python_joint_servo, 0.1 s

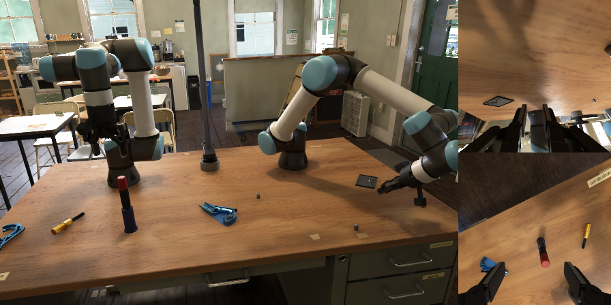R joints -5 -1 94 93 90 20, 553 -330 331, 1 0 -100, -42 -91 -1, 85. L joints -29 38 75 68 96 -14, 570 587 107, -66 -24 -72, 26 -96 9, 25. Camera 1472 -83 659, -92 12 -37, 14 99 -4
right.servo_j([-0.090, -0.021, 1.635, 1.615, 1.567, 0.345])
right.gripper.move(0.085)
left.servo_j([-0.512, 0.657, 1.307, 1.186, 1.683, -0.239])
left.gripper.move(0.025)

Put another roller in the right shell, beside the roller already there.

right.servo_j([-0.090, -0.021, 1.635, 1.615, 1.568, 0.345])
left.servo_j([-0.564, 0.757, 1.169, 1.086, 1.715, -0.218])
